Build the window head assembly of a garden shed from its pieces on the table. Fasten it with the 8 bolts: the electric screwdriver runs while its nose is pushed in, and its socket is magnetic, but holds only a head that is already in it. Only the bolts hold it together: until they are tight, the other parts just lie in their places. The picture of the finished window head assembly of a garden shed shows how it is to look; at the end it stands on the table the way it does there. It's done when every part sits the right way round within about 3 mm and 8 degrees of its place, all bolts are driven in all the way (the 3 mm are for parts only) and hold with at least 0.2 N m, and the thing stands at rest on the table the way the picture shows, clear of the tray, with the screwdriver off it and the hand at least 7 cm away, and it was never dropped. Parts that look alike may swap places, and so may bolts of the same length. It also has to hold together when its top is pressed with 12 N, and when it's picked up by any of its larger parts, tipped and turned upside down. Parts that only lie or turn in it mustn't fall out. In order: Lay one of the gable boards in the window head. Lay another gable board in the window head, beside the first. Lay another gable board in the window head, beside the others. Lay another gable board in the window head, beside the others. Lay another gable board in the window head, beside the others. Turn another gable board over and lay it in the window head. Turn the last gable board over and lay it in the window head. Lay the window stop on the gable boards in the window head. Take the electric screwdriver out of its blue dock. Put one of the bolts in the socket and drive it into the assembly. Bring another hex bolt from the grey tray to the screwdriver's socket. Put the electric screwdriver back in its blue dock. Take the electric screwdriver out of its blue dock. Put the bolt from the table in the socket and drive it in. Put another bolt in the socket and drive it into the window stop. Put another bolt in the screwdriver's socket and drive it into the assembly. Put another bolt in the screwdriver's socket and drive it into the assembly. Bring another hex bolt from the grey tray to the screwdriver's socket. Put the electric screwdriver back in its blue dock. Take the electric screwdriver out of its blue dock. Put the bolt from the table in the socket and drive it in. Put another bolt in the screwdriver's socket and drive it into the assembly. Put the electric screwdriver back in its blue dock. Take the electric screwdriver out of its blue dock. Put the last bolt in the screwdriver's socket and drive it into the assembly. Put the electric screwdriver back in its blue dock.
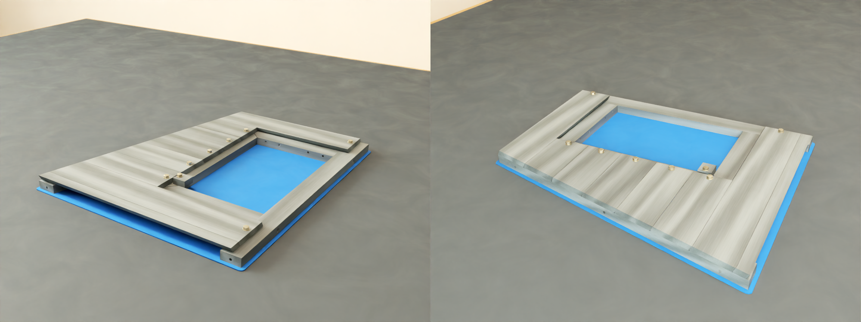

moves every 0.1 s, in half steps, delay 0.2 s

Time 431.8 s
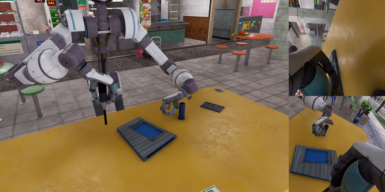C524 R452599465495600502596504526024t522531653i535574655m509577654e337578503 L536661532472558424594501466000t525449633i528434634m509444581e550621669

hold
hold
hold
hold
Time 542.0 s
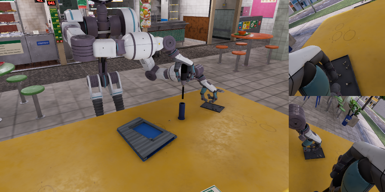C524 R561603541501600498600499509023t521531653i535571654m508578653e427543497 L617665583495599489414502551000t524457633i527427636m509446593e519637682

R500520504i498493497
R500522504502500501500
R501516503
R500506500
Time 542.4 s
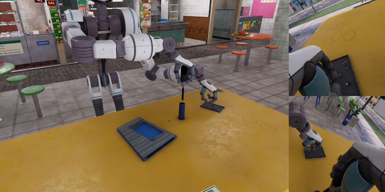C524 R561606542501600499600499509023t521531653i534571654m508578653e428546497 L617665583495599489414502551000t524457633i527427636m509446593e519637682

R500502500
hold
hold
hold
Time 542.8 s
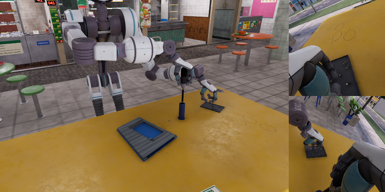C524 R561608542501600499600499509023t521531653i534571654m508578653e428547497 L617665583495599489414502551000t524457633i527427636m509446593e519637682

hold
R500500500e501492498
R499504502
R499506502
R498506499
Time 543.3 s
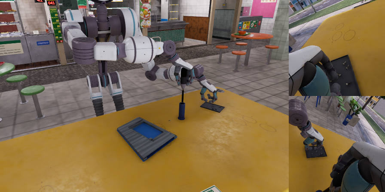C524 R561610542501600499600499509023t521531653i534571654m508578653e428547497 L617665583495599489414502551000t524457633i527427636m509446593e519637682

R498508499
R500508500
R499508502
R499508502
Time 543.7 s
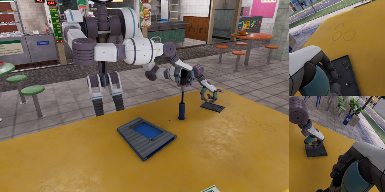C524 R561612542501600499600499509023t521531653i534571654m508578653e428548497 L617665583495599489414502551000t524457633i527427636m509446593e519637682

R499508502
R499506502
R500504500
hold
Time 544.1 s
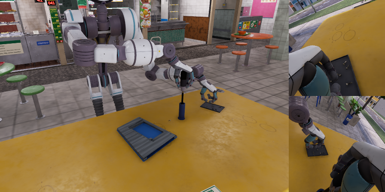C524 R561614542501600499600499509023t521531653i534571654m508578653e428550498 L617665583495599489414502551000t524457633i527427636m509446593e519637682

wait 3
R497498501
R498506499
R500516500
R502530501
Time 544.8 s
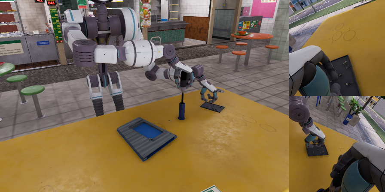C524 R561615542501600499600499509023t521531653i534571654m508578653e427550498 L617665583495599489414502551000t524457633i527427636m509446593e519637682

R501542503
R499550502e501524507
R500548500
R501544498
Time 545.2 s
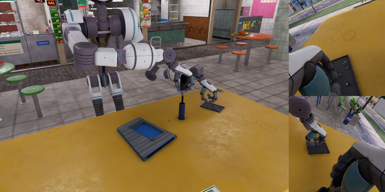C524 R561624542501600499600499509023t521531653i534571654m508578653e428555499 L617665583495599489414502551000t524457633i527427636m509446593e519637682

R498544499
R500528500
R499516502
hold
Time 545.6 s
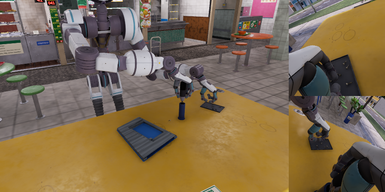C524 R561632542501600499600499509023t521531653i534571654m508578653e428561501 L617665583495599489414502551000t524457633i527427636m509446593e519637682

hold
R500496500
Ri498494498
hold
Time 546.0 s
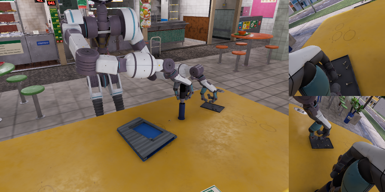C524 R561634542501600499600499509023t521531653i534570654m508578653e428561501 L617665583495599489414502551000t524457633i527427636m509446593e519637682

R500500500
R500504500t500531490
R497508501e503498499
R497508501
R498508499
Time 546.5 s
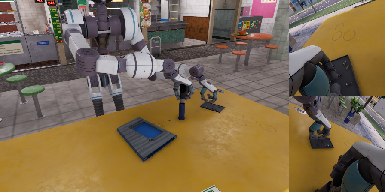C524 R561635542501600499600499509023t521531653i534571654m508578653e428562501 L617665583495599489414502551000t524457633i527427636m509446593e519637682

R501508498
R500508500
R499508502
R497508501
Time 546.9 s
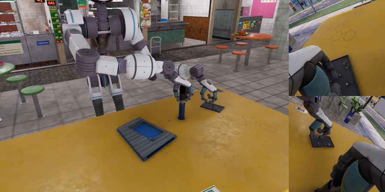C524 R561637542501600499600499509023t521531653i534571654m508578653e428563501 L617665583495599489414502551000t524457633i527427636m509446593e519637682

R497494501
hold
hold
hold
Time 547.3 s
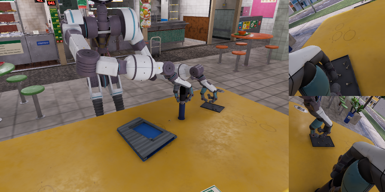C524 R561637542501600499600499509023t521531653i534571654m508578653e428563501 L617665583495599489414502551000t524457633i527427636m509446593e519637682

R500498500
hold
R499500502t499523493i499495498m500484492
Rt500508499i500498500m500494498
Rt500499500i500501500m499500500
Rm499500500
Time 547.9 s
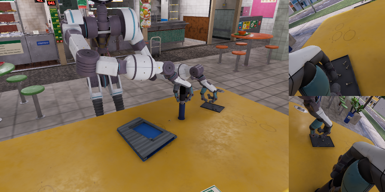C524 R561638542501600499600499509024t520531653i534571654m508579653e428563501 L617665583495599489414502551000t524457633i527427636m509446593e519637682

Ri500501500m500501500
Rt500500499i500501500
R498498499t500498500i500503500m501502500
Rt501495500i500510500m501506500
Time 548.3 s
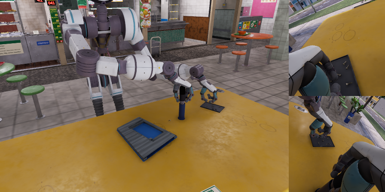C524 R561638542501600499600499509028t520528653i534572654m508581654e428563501 L617665583495599489414502551000t524457633i527427636m509446593e519637682

Rt501492501i499517500m501512500
Rt501491500i500519500m501514500
Rt500496500m500508500
Ri500506500m500502500
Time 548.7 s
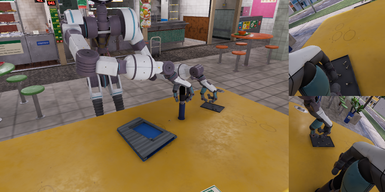C524 R560637542501600499600499509049t521521653i533588654m509592654e428563501 L617665583495599489414502551000t524457633i527427636m509446593e519637682

Rt500502500
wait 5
R500498500t500498500i500502500m500502500
R500494500
R500488500t500497500i500503500m500503500
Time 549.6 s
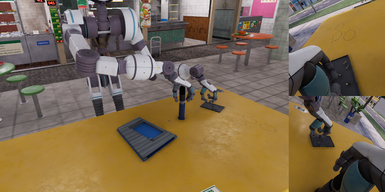C524 R560638542501600499600499509053t521521653i533594654m509594654e428563501 L617665583495599489414502551000t524457633i527427636m509446593e519637682

R500476500t500495500i500505500m500505500
R500462500t500498500i500502500m500502500
R503446499t500495500i500504500m500504500
R502436501t500496500i500504500m500504500e502458490
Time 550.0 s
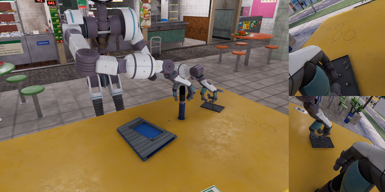C524 R560632542501600499600499509062t521517653i534599654m509599654e428561500 L617665583495599489414502551000t524457633i527427636m509446593e519637682

R499428502
R499426502
R497430501
R497438501
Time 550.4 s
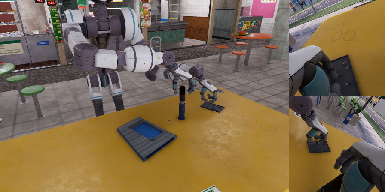C524 R561619542501600499600499509069t521513653i534603654m509603654e428552498 L617665583495599489414502551000t524457633i527427636m509446593e519637682

R498454499e500468496
R500470500
R500486500
hold
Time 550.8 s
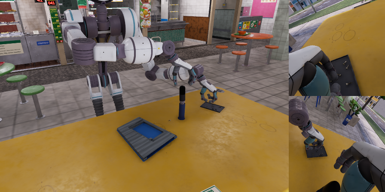C524 R560607542501600499600499509069t521513653i534603654m509603654e427546497 L617665583495599489414502551000t524457633i527427636m509446593e519637682

hold
hold
hold
hold
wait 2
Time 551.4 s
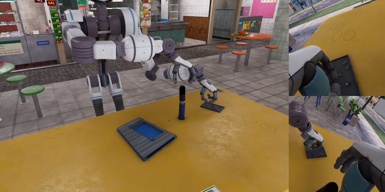C524 R560606542501600499600499509069t521513653i534603654m509603654e427545497 L617665583495599489414502551000t524457633i527427636m509446593e519637682

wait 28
R501506498
R501516498501500503500
R503532495504500506500
R505548494505500509500
R504558491504500511500
R503558493503500508500t500501500i500499500m500499500e513522510
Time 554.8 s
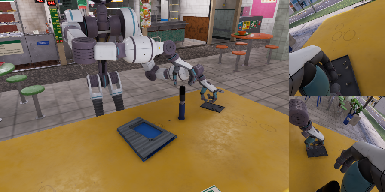C524 R560611541498600501600502509069t521513653i534603654m509603654e429549498 L617665583495599489414502551000t524457633i527427636m509446593e519637682

R503554495502500505500
R501554498
R501552498
R501546498
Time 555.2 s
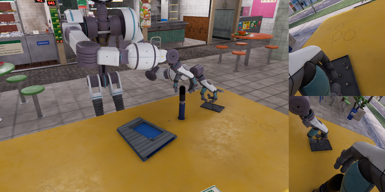C524 R561624540492600503599508510068t521514653i534602654m509602654e431555501 L617665583495599489414502551000t524457633i527427636m509446593e519637682

R500538500
R500526500e499510502
R499514502
hold
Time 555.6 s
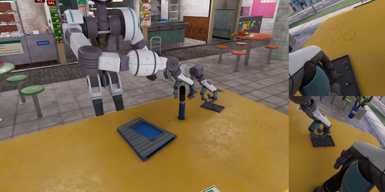C524 R561633540492600503599507510068t521514653i534602654m509602654e431559502 L617665583495599489414502551000t524457633i527427636m509446593e519637682

hold
hold
hold
Rt500502500i500498500m500499500
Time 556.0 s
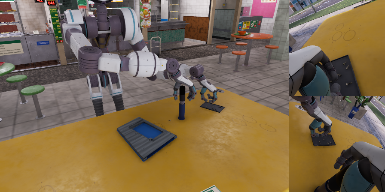C524 R561634540492600503599507510067t521514653i534602654m509602654e431559502 L617665583495599489414502551000t524457633i527427636m509446593e519637682

R500508500i500499500
R500514500t501509500i500496500m500496500
R500516500t501518498i500491500m500492499
R500512500t501514499i500493500m500494499
R500512500t500512498i500492499m500493499
R500510500t499493501i500500501m500499501
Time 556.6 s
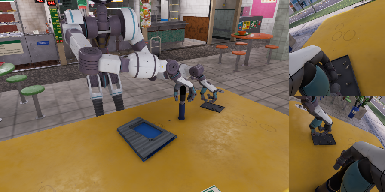C524 R561637540492600503599507510049t522526652i534595654m509596654e431561502 L617665583495599489414502551000t524457633i527427636m509446593e519637682

R500510500t499490501
Rt499489502i500502501
Rt499492501
R501504498
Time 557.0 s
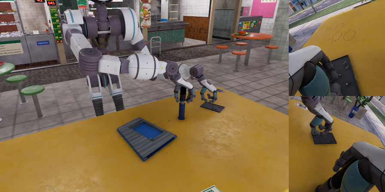C524 R561639540492600503599507510051t521523653i534594655m509594654e431562503 L617665583495599489414502551000t524457633i527427636m509446593e519637682

Rt500499500
R500504500i500498500m500499500
Rt501502500i500494500m500495500
hold
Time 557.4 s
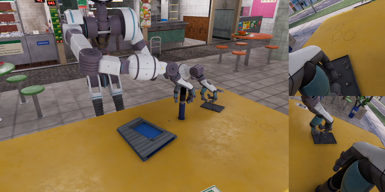C524 R561639540493600503599507510056t521517654i534593655m509594654e431562503 L617665583495599489414502551000t524457633i527427636m509446593e519637682

Ri500494500m500495500
Ri500494499m500495500
Ri500494499m500495500
Ri500494500m500495500
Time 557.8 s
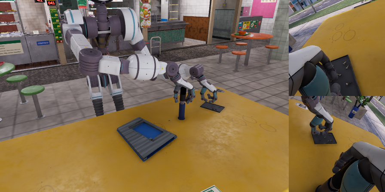C524 R561639540493600503599507510048t521519654i534586655m509588654e431562503 L617665583495599489414502551000t524457633i527427636m509446593e519637682

Rm500495500
Ri500496500m500495500
Ri500495500m500495500
Ri500495500m500495500
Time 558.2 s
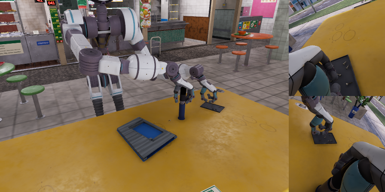C524 R561639540493600503599507510041t521519654i534580655m509581654e431562503 L617665583495599489414502551000t524457633i527427636m509446593e519637682

Rt500508499i500498499m500498499
R498506499t501522496i499493497m500493497
Rt502533492i498487495m499488494
Rt503531492i497484494m499484493
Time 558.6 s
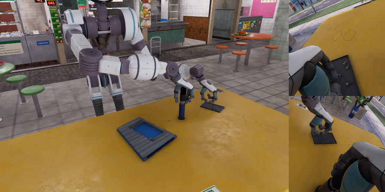C524 R561639540493600503599507510031t522527653i534577654m509579654e431563503 L617665583495599489414502551000t524457633i527427636m509446593e519637682

Rt502528492i497481494m499481492
hold
R498506499t502528492
hold
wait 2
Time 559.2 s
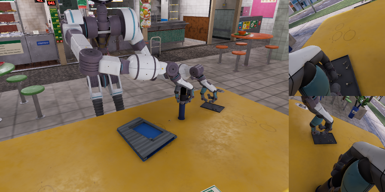C524 R561639540493600503599507510025t522531652i534575654m509577654e431563503 L617665583495599489414502551000t524457633i527427636m509446593e519637682

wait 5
Ri497482493
Re469744603
hold
R493502492t504532490i497485494m499485493
R492496485
R498482499m499484493
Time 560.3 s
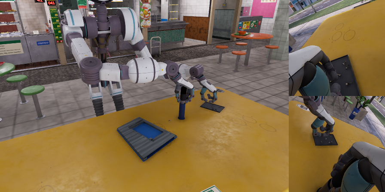C524 R562639541493600503599507511024t521530652i534574654m509577654e428590514 L617665583495599489414501551000t524457633i527427636m509446593e519637682

R500464500t503530491
R500444500
R500430500
R500422500
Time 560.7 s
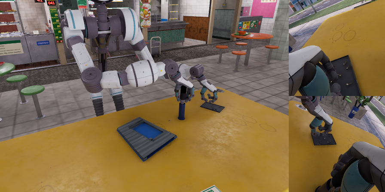C524 R561632540493600503599507510025t521531652i534574654m508577654e428590514 L617665583495599489414502551000t524457633i527427636m509446593e519637682

R501418498e511458481
R503414499
R501420498
R499442502
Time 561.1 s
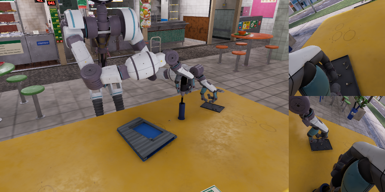C524 R561617540493600503599507510024t521531652i534574654m508577654e431582511 L617665583495599489414502551000t524457633i527427636m509446593e519637682

R500462500
R500482500
hold
hold
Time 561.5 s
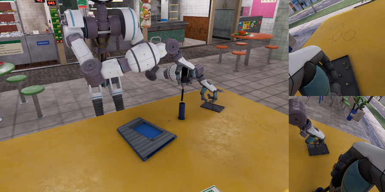C524 R561606540493600503599507510024t521531652i534574654m508577654e432578509 L617665583495599489414502551000t524457633i527427636m509446593e519637682

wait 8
Rt502530491
hold
hold
hold
hold
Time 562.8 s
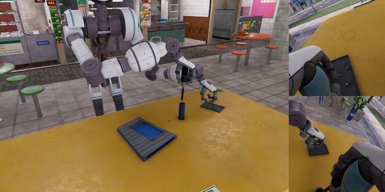C524 R561606540492600503599507510024t521531652i534574654m508577654e432578509 L617665583495599489414502551000t524457633i527427636m509446593e519637682

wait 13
Rm499483492
hold
hold
hold
hold
hold
hold
hold
hold
hold
hold
Rt502530491
hold
hold
hold
hold
Rm500483492
hold
hold
hold
hold
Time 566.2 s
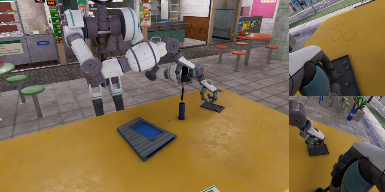C524 R561606540492600503599507510024t521531652i534574654m508577654e432578509 L617665583495599489414502551000t524457633i527427636m509446593e519637682

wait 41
Rt502529491
hold
hold
hold
hold
hold
hold
hold
hold
hold
hold
R498498499 L500498500
R493496497 L500492500
R483496490 L498480499
R469494481 L495464496
R451494468500498500500 L485448489500506500500
R433492455501496498500e432500470 L465432475500512500500
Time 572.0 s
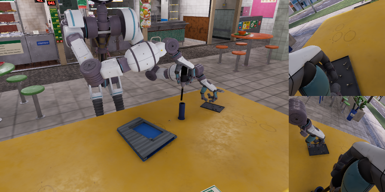C524 R559606539492600503599507510024t521531652i534574654m508577654e429579508 L617662583495599489414502551000t524457633i527427636m509446593e520637682

R418492444 L447426462500516500500
R413490441502496501500 L434428453500516500500
R414494439502496501500i497484494 L428436451502516501500
R415494440500496500500 L427442448501516503500
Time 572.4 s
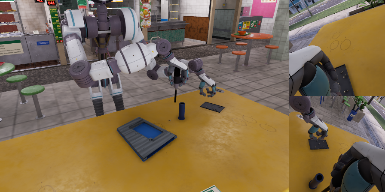C524 R544605528494600503599506512024t521531652i534574654m508577654e412580501 L609648576495599489419502558000t524457633i527427636m509446593e524635681

R415494442500496500500 L428446446499514502500
R413492441502496501500e412492481 L427450444499514502500
R411492440502496501500 L425454443501514503500
R409494439500496500500 L424460442502514501500
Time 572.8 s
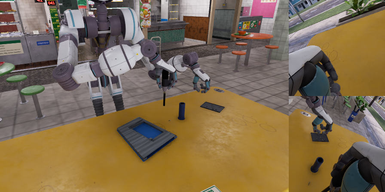C524 R525604516494600503599505515024t521531652i534574654m508577654e392580497 L593636565494599489425502566000t524457633i527427636m509446593e527635676

R409496439500496500500 L419466442500514500500
R410496438501496503500m499482491 L417472441499514502500
R412494439501496503500 L415478440499516502500
R415492440500496500500e420484500 L414486439499516502500e492510446
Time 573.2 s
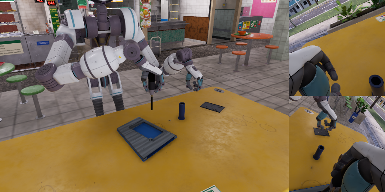C524 R503603501495600503598505518024t520531652i534574654m508577654e373579496 L573627551493599491433502575000t524457633i527427636m509446593e530635667

R416494443500496500500 L411498440499516502500
R413494441502496501500 L415512440499516502500
R413496441502496501500 L420530445500518500500
R415494440500496500500 L426548450500520500500
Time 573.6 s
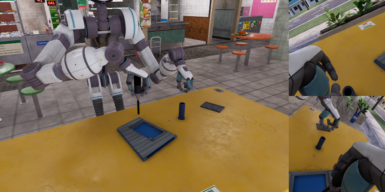C524 R484602488495600503598504521024t520531652i534574654m508577654e356576497 L554626538491599492443502582000t524457633i527427636m509446593e527638656

R419492442500496500500e436480510 L442568459499518502500
R419490442500496500500 L463586471499516502500
R423490444 L484592486499512502500
R433492451499498502500 L504586500
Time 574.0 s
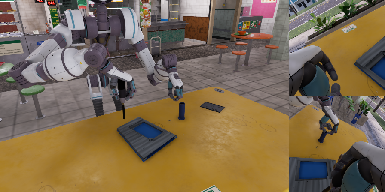C524 R468602477496600503597503524024t520531652i534574654m508577654e341573499 L542638529490599493453501588000t524457633i527427636m509446593e522640655

R446496459499496502500 L514572507
R461496470t502529491 L515552509
R474496481 L512534508
R485496489 L506518505
